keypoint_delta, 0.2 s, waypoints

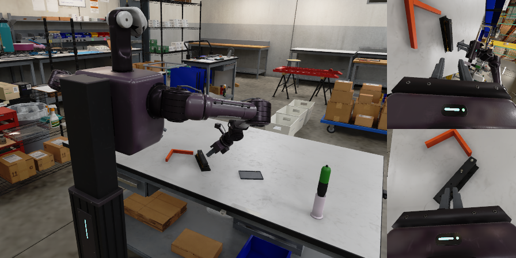R 97 644 1346, -56 74 37, 57 2 82, 6. L -155 549 1402, 86 50 -12, 50 -86 -6, 32. Base. Camera 719, 1 35 94, 100 -2 0

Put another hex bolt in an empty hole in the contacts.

R495502503502500506496499496 L500500500 B500500500
